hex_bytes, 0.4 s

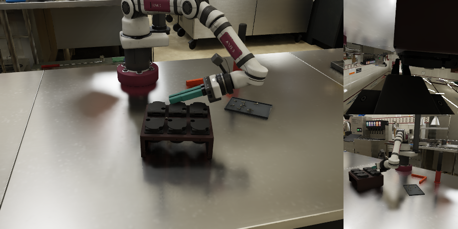R 8 426 815, -95 32 -1, 1 -1 -100, 6. Camera 531, 0 51 86, 100 -1 0

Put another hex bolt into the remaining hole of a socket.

8008008008048067F3DE8
